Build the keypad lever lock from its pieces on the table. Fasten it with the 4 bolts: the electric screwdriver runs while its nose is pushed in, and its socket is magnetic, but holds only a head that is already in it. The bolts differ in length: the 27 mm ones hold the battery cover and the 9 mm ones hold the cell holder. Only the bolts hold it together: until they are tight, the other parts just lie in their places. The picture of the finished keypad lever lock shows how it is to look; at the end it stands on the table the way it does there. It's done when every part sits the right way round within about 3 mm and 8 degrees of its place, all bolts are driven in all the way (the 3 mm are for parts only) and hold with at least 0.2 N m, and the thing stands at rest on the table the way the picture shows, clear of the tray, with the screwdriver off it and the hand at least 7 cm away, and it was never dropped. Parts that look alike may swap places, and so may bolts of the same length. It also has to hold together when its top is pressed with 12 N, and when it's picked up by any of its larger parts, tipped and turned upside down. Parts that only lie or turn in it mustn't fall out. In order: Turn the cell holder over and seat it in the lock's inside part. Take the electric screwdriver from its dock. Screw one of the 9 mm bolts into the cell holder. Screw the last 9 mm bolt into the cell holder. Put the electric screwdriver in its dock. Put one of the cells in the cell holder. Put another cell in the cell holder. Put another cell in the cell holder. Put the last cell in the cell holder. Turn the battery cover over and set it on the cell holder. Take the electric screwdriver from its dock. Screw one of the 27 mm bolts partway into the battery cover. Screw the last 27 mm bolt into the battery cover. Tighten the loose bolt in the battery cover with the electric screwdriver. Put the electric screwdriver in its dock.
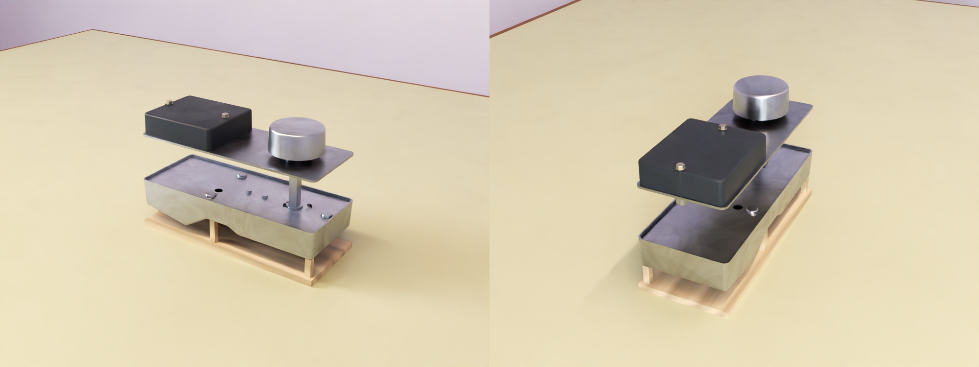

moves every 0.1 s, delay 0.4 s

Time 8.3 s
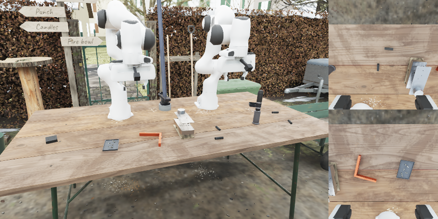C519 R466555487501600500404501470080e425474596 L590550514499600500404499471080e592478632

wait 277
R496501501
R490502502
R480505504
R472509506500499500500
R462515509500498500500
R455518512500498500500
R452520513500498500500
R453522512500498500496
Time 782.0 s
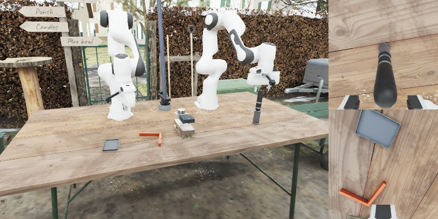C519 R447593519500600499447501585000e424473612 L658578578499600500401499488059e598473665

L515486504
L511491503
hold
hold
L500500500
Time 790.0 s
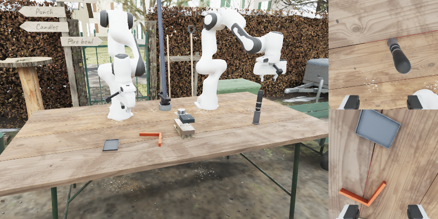C519 R447593519500600499447501585060e424473612 L667566581499600500401499488059e597473669

hold
hold
hold
hold
hold
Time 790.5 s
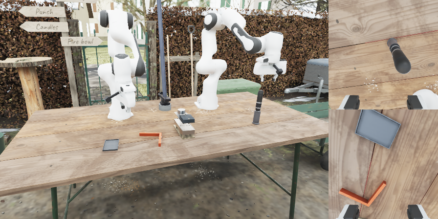C519 R447593519500600499447501585060e424473612 L667566581499600500401499488059e597473669

done
